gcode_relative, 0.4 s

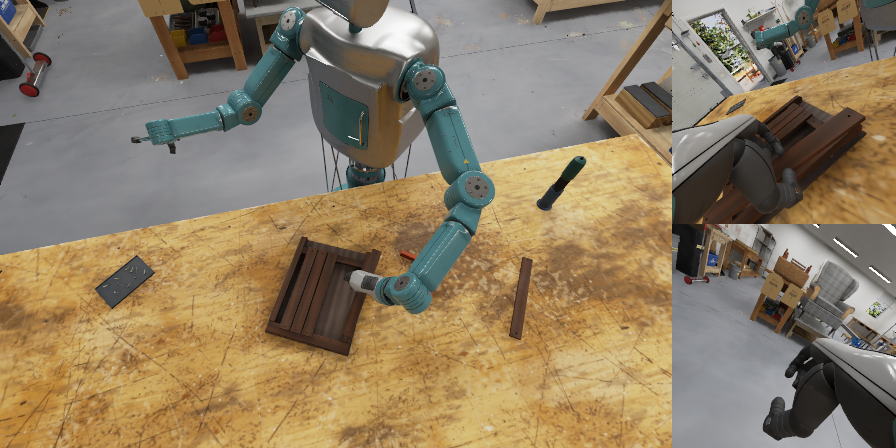R 526 -487 72, 4 -25 -97, -74 -66 14, 21, tips 16 22 106, 17 72 108, 7 44 74. L 512 390 74, -14 -12 -98, -34 94 -6, 13, tips 17 -28 106, 18 -67 107, 7 -45 63. Base. Camera 820 593 961, -39 -38 -84, -66 75 -3

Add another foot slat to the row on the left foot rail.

T1 G91 G1 X0.0 Y0.0 Z0.0 A0.0 B0.0 C0.0 S20.7
T2 G91 G1 X0.0 Y0.0 Z0.0 A0.0 B0.0 C0.0 S0.0
M100 (base) 24.1 -27.9 -1.9
